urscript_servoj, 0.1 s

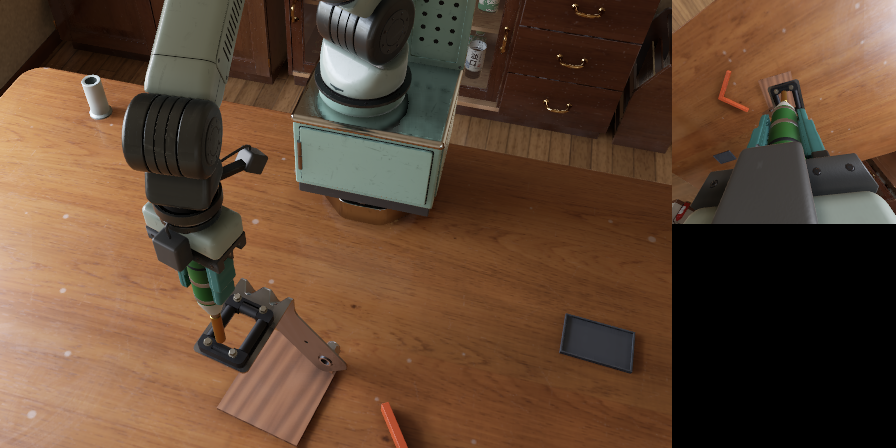R joints 26 31 29 88 -16 64 21, 514 -91 347, 1 0 -100, -27 -96 0, 38. Camera 923 170 1002, -62 -16 -77, -26 96 1
servoj([0.4590, 0.5469, 0.4975, 1.5318, -0.2784, 1.1230, 0.3676])
rq_move(153)

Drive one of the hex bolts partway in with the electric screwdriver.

servoj([0.4529, 0.5489, 0.4974, 1.5252, -0.2786, 1.1276, 0.3721])
rq_move(180)
